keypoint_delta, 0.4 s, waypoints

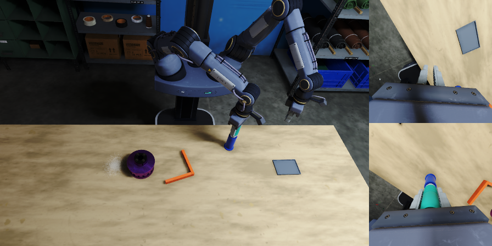R 299 854 675, 1 100 0, -66 0 -75, 35. L 557 835 749, 0 100 0, -45 0 -90, 14. Base. Camera 987, 6 77 63, 100 -8 0

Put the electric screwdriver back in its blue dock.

R500501500510500509490499487 L500500500 B500500500
